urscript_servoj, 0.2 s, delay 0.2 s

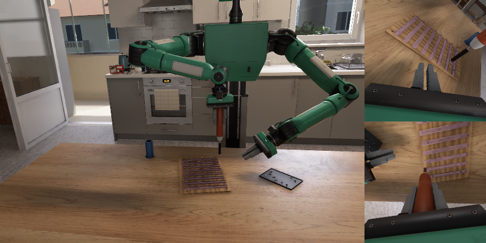R joints 89 29 -105 113 -96 77 73, 481 -69 220, -2 0 -100, 21 -98 0, 29. L joints 38 42 -75 98 -83 20 -31, 530 46 81, 26 -84 -47, -83 -45 34, 7. Torso joints 735. Base. Camera 1617 -31 606, -93 -17 -32, -17 99 -4
servoj([1.5459, 0.5011, -1.8297, 1.9684, -1.6781, 1.3353, 1.2744]) # right
rq_move(187) # right
servoj([0.6546, 0.7391, -1.3011, 1.7116, -1.4527, 0.3473, -0.5488]) # left
rq_move(239) # left
set_torso([0.735])
set_base([0.000, 0.000, 0.0000])

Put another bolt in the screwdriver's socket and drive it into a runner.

servoj([1.5118, 0.5722, -1.8732, 2.0430, -1.7491, 1.3051, 1.2939]) # right
rq_move(255) # right
servoj([0.7909, 0.7435, -1.3672, 1.7781, -1.9246, 0.6247, 0.3771]) # left
rq_move(236) # left
set_torso([0.732])
set_base([0.000, 0.000, -0.0002])
